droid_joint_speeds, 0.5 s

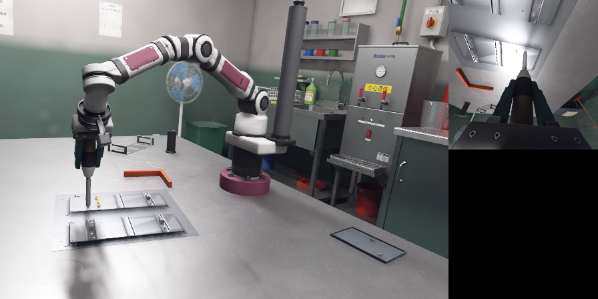R joints -15 58 57 -58 93 90, 511 11 126, -4 -51 -86, 100 -7 -1, 33. Camera 711 862 376, -57 -79 -22, -82 56 10

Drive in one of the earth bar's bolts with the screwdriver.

[0.00, 0.01, 0.00, 0.00, -0.01, 0.01, 0.99]
